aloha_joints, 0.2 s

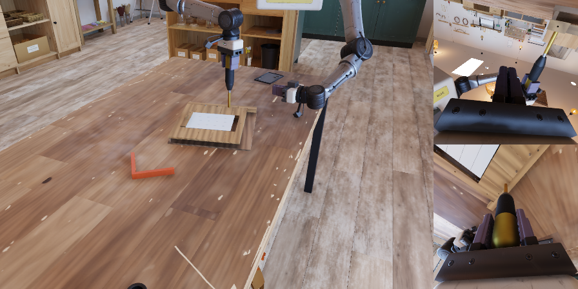R joints 73 51 -90 112 -105 82 -75, 470 -235 214, 1 0 -100, -69 -73 -1, 36. L joints 37 13 -61 60 129 -79 74, 435 -44 104, -50 -87 -6, 87 -50 0, 2. Torso joints 416. Base. Camera 1817 -129 650, -85 -10 -51, -12 99 0
[0.645, 0.220, -1.062, 1.040, 2.255, -1.379, 1.299, 0.02, 1.282, 0.887, -1.571, 1.949, -1.834, 1.431, -1.302, 0.38, 0.416, 0.000, 0.000, 0.000]

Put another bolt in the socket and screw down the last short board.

[0.647, 0.219, -1.062, 1.037, 2.255, -1.380, 1.299, 0.04, 1.296, 0.892, -1.564, 1.957, -1.823, 1.447, -1.302, 0.00, 0.416, 0.000, 0.000, 0.000]
